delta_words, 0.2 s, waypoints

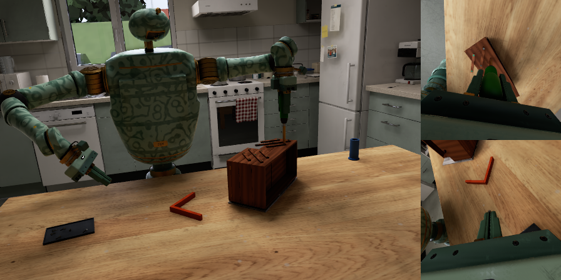R -368 398 964, 66 73 14, -11 29 -95, 2. L 255 236 1154, 0 100 0, 20 0 -98, 35. Base. Camera 538, -2 28 96, 100 7 0

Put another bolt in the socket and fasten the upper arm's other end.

R right 18 up 18 away 10 tipnear 2 ccw 3 tipright 9 close 2 L down 4 tipaway 0 close 10
